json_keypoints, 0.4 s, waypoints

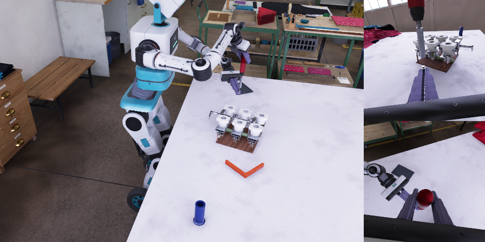R 538 51 330, 36 50 -79, 82 -58 0, 34. L 524 56 120, 39 -87 -31, -91 -42 4, 4. Base. Camera 501 -1699 1041, -15 82 -55, 98 19 2
{"right": {"points": [495.5, -9.1, 424.6, 516.3, 66.5, 329.8, 560.5, 35.2, 329.9]}, "left": {"points": [477.9, 160.1, 157.1, 513.5, 50.7, 120.7, 534.9, 60.5, 119.9]}, "base": [0.0, 0.0, 0.000]}

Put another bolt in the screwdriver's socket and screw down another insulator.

{"right": {"points": [495.2, -9.3, 425.5, 529.8, 56.6, 330.8, 546.3, 44.9, 330.8]}, "left": {"points": [477.6, 155.5, 168.0, 514.9, 46.0, 134.7, 533.3, 54.0, 134.9]}}
